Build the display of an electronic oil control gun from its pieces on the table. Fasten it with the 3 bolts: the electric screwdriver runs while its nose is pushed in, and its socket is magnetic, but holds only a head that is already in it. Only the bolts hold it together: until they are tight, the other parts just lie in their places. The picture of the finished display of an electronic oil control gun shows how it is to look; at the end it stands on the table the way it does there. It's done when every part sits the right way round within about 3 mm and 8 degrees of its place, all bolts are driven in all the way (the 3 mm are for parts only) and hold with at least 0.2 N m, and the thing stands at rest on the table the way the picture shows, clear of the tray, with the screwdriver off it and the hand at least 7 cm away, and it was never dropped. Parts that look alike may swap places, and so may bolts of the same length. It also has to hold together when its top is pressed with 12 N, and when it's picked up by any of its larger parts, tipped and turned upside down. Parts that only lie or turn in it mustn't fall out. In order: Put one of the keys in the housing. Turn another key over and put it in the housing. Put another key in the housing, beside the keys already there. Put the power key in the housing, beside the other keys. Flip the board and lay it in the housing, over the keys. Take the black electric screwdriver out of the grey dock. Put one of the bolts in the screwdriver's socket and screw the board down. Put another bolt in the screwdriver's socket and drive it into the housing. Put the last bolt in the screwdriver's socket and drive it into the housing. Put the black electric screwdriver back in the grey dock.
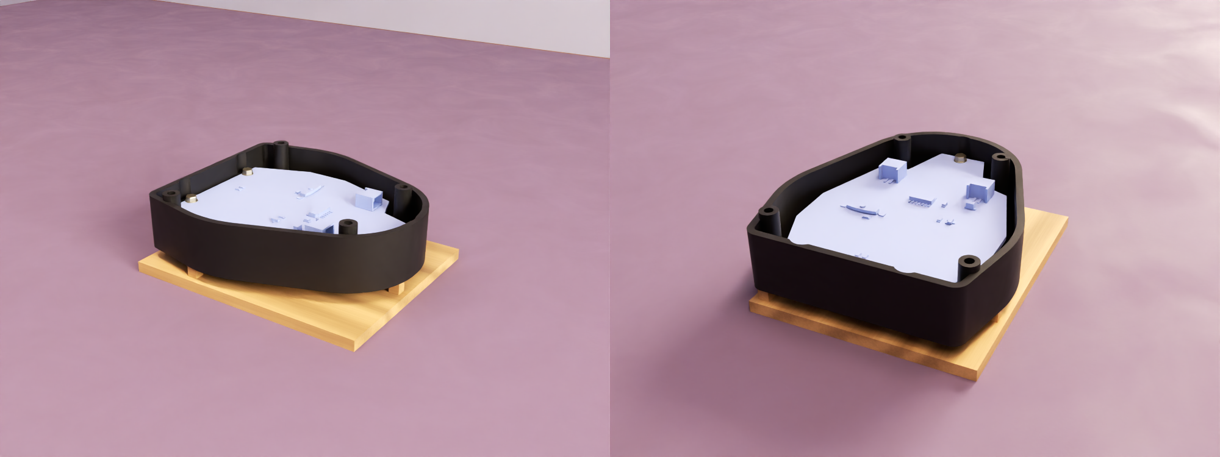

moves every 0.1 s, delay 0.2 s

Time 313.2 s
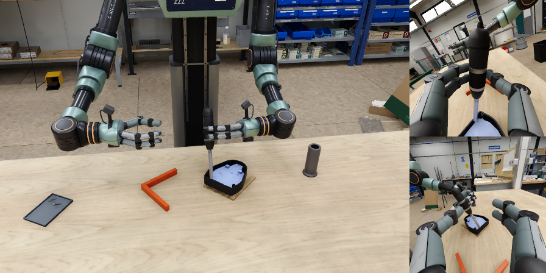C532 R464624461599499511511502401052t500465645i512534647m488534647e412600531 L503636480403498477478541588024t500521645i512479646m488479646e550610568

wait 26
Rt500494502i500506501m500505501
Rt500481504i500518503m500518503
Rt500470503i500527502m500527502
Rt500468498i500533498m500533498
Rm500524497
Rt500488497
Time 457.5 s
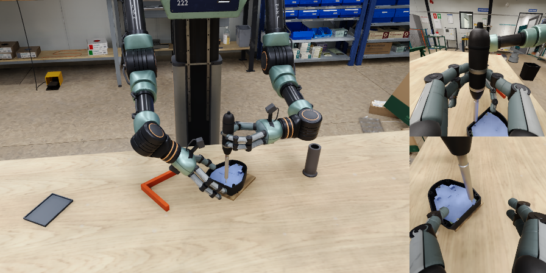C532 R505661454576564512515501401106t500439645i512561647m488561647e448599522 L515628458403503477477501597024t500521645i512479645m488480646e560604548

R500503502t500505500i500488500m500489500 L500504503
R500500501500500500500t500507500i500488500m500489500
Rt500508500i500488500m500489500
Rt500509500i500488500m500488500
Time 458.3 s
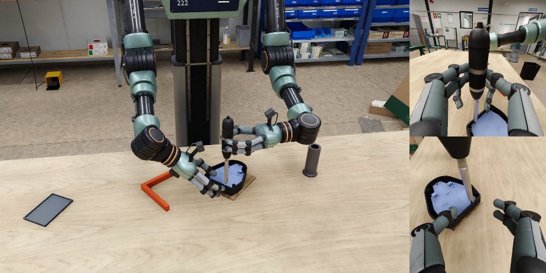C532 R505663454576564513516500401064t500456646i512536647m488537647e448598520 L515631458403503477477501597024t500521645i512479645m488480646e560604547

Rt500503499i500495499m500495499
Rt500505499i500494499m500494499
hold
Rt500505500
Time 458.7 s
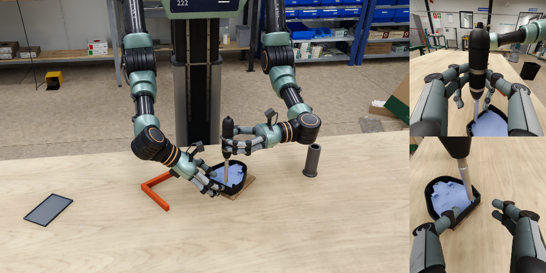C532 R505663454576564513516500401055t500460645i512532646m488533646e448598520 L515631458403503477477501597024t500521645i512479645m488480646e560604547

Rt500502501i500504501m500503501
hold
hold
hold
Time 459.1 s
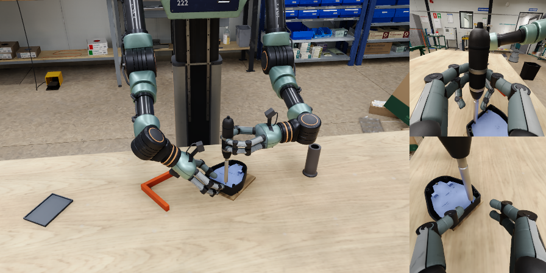C532 R505663454576564513516500401048t500466645i512530646m488531647e448598520 L515631458403503477477501597024t500521645i512479645m488480646e560604547

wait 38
L499499501
L499499500
hold
hold
hold
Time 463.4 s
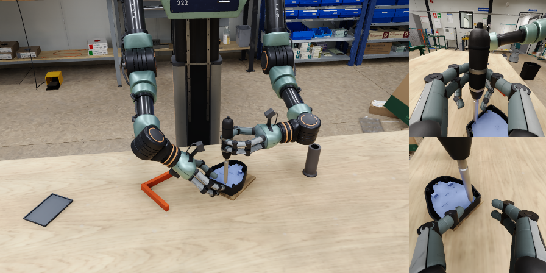C532 R505663454576564513516500401050t500466646i512533647m488533647e448598520 L515631458403503477477501597024t500521645i512479645m488480646e560604547

hold
hold
hold
hold
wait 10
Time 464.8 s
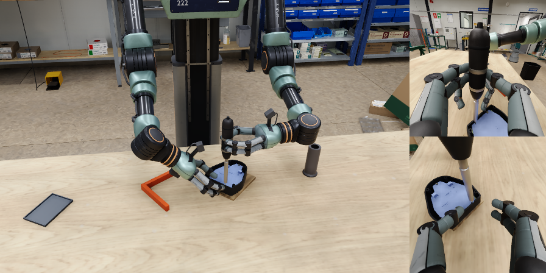C532 R505663454576564513516500401050t500466646i512533647m488533647e448598520 L515631458403503477477501597024t500521645i512479645m488480646e560604546

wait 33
L500498502
hold
hold
L500498501
hold
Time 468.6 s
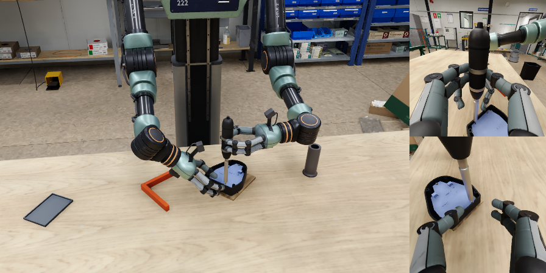C532 R505663454576564513516500401050t500466646i512533647m488533647e448598520 L515631458403503477477501597024t500521645i512479645m488480646e560604547

hold
hold
hold
hold
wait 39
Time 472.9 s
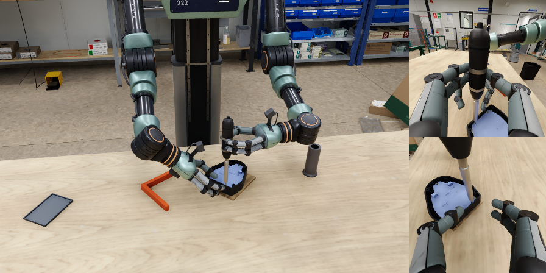C532 R505663454576564513516500401050t500466646i512533647m488533647e448598520 L515631458403503477477501597024t500521645i512479645m488480646e560604547

hold
hold
R500501502 L500501501
R500503502e500504498 L500503501e500504498
R500502501 L500502501
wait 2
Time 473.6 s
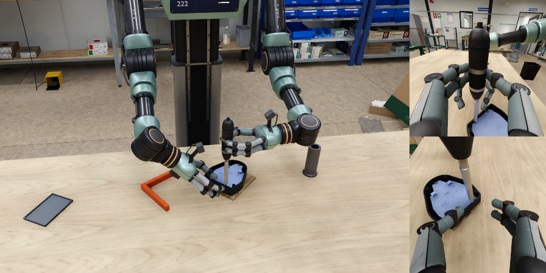C532 R505664454576564513516501401050t500466646i512533647m488533647e448599520 L515632458403503477477501597024t500521645i512479645m488480646e560604546

hold
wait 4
R499492501 L499501502
R499484501500500499500 L499504502
R497477502501501493500 L499505502
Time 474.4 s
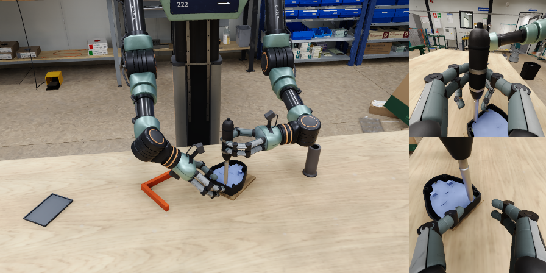C532 R506664454576564513516500401050t500466646i512533647m488533647e448599520 L515632458403503477477500597024t500521645i512479645m488480646e560605546

R495472503502501486500 L500504501
R493470504503501480500
R493469504503501477500 L500502501
R494471504503502477500
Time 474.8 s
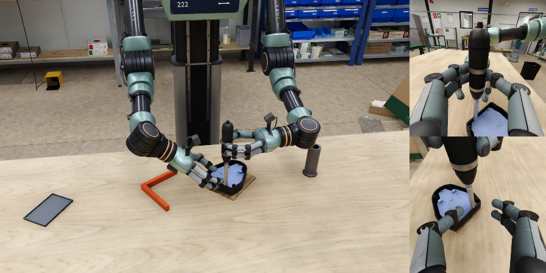C532 R505655454582556513515500401050t500466646i512533647m488533647e445601523 L515634458403502477477501597024t500521645i512479645m488480646e560604546

R495471503503502477500t500499500i500501500m500501500 L500502502
R495470504503502476500
R496468504503501478500 L500503502
R502466505503501483500
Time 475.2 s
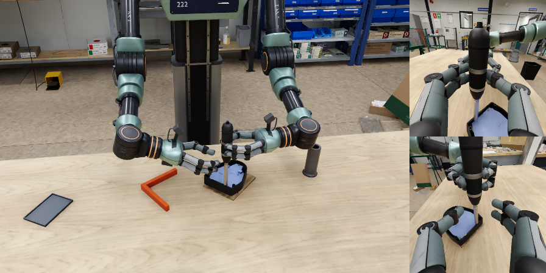C532 R503642455596525512513500401050t500466646i512533647m488533647e439602523 L515634458403502477477501597024t500521645i512479645m488480646e560604545

R510467504502501490500
R512473503501500495500
R511480501 L501503503
R506490501
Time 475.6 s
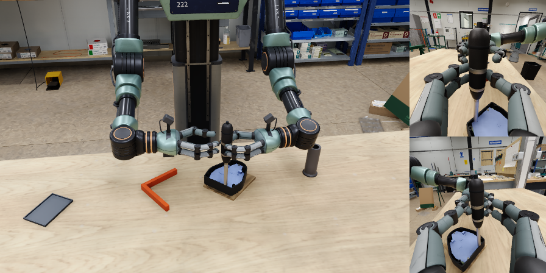C532 R503628457599501511511501401051t500465646i512534647m488533647e438604526 L515634458403502477477501597024t500521645i512479645m488480646e560604545

L500504502
hold
hold
hold
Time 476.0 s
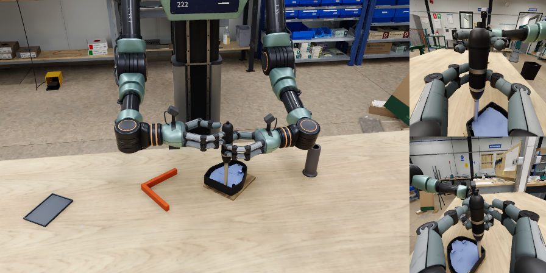C532 R506623457599499511511501401051t500465646i512534647m488533647e439604527 L515635458403502477477501597024t500521645i512479645m488480646e560604545

hold
hold
hold
hold
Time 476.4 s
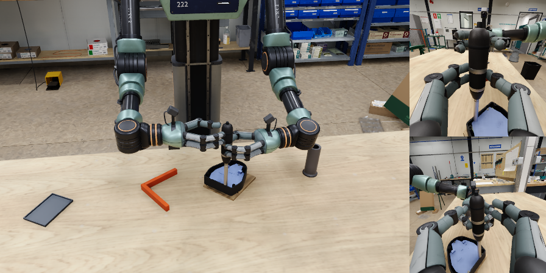C532 R506623457599499511511501401051t500465646i512534647m488533647e439604527 L515635458403502477477501597024t500521645i512479645m488480646e560604545

hold
hold
hold
hold
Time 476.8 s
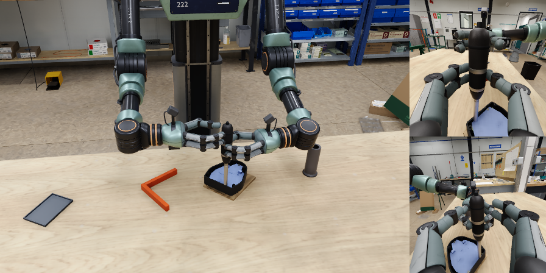C532 R506623457599499511511501401051t500465646i512534647m488533647e439604527 L515635458403502477477501597024t500521645i512479645m488480646e560604545

R502499501
R507500502
R511500503
R513499503500500499500
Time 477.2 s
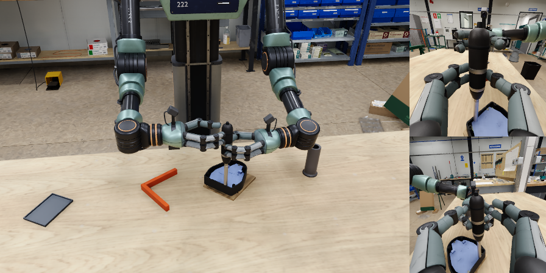C532 R506623457599499511511501401051t500465646i512534647m488533647e439604527 L515635458403502477477501597024t500521645i512479645m488480646e560604545

R510499502
hold
R501499501
R500499501t500503500i500497500m500496500
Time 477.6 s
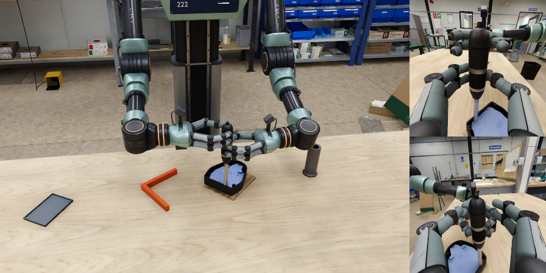C532 R511623458599498511511501401051t500465646i512534647m488533647e442604527 L515635458403502477477501597024t500521645i512479645m488480646e560604545

Rt500505500i500495500m500494500
Rt500505500i500495500
Rt500505500i500495500m500494500
Rt500505500i500495500m500494500
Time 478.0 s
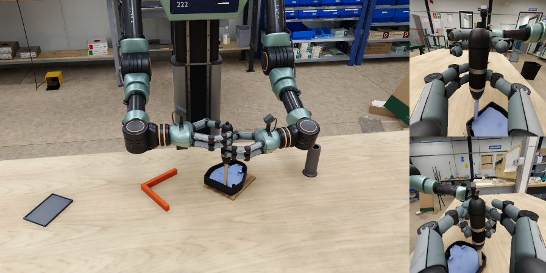C532 R511623458599498511511501401047t500467646i512532647m488531647e442604527 L515635458403502477477501597024t500521645i512479645m488480646e560604545

Rt500505500i500495500m500494500
Rt500505500i500495500m500494500
Rt500505500i500495500m500494500
Rt500505500i500495500m500494500
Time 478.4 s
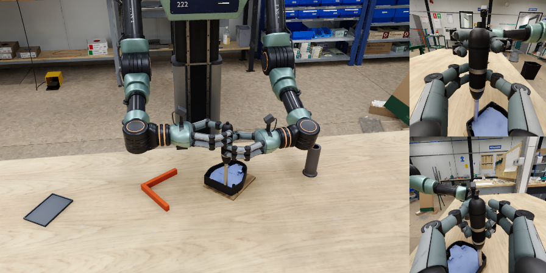C532 R511623458599498511511501401034t500473646i512526647m488524647e442604527 L515635458403502477477501597024t500521645i512479645m488480646e560604545

Rt500500499i500495500m500499499
Rt500500499i500495500
Rt500512497i500493498m500490497
Rt500523492i500486495m500482494
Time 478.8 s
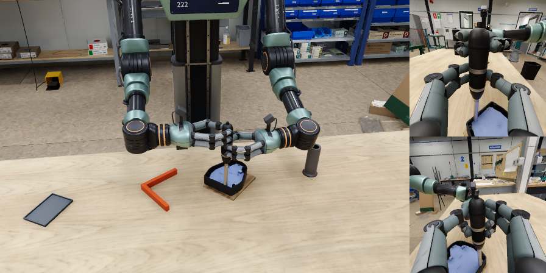C532 R511623458599498511511501401029t500475646i512521647m488521647e442604527 L515635458403502477477501597024t500521645i512479645m488480646e560604545

Rt500532485i500478490m500475490
hold
Rm500475490
Rt500529486
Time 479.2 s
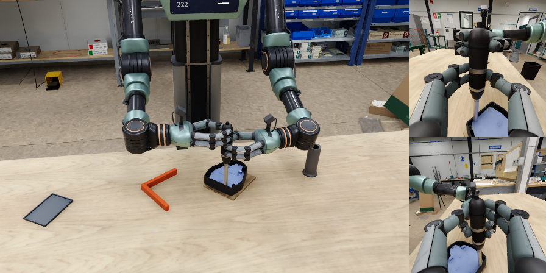C532 R511623458599498511511501401025t500478645i512519647m488520647e442604527 L515635458403502477477501597024t500521645i512479645m488480646e560604545

R500501501 Lm500522492
R500504501 L501503502
R500506501 L501504502
R500507501
R499507501 L500503502
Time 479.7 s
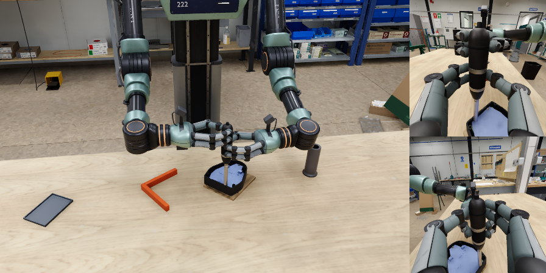C532 R512623458599498511511501401024t500478645i512519646m488520647e442604527 L515635458403503476476501597024t500521645i512479645m488480646e560604545

hold
R499506500 L500503501
R499505500 Lm500523491
hold
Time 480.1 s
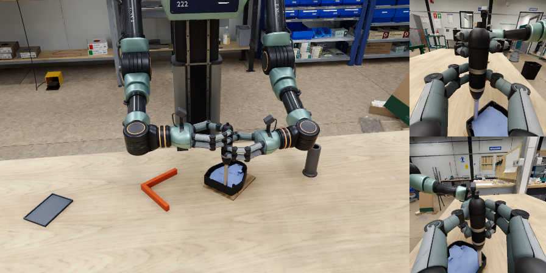C532 R512624458599497511511500401024t500478645i512519646m488520647e443604527 L515636458403502476476501597024t500521645i512479645m488480646e560604544

L500503502
R499504501i500478490
hold
hold
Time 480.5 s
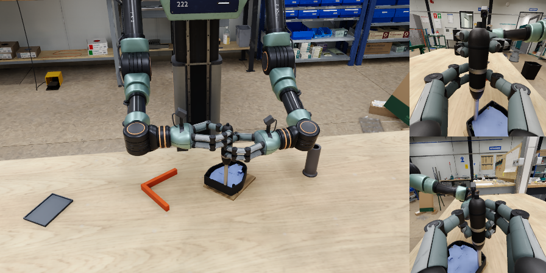C532 R512624458599498511511500401024t500478645i512519646m488520647e443604527 L515636458403502476476501597024t500521645i512479645m488480646e560604544

hold
R499504501
L500503502
R499504501
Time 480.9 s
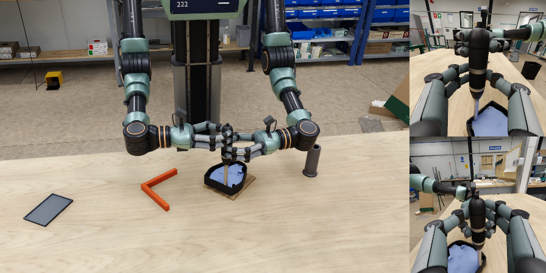C532 R512624458599498511511500401024t500478645i512519646m488520647e443604527 L515636458403502476476501597024t500521645i512479645m488480646e560604544

hold
hold
R500504500
hold
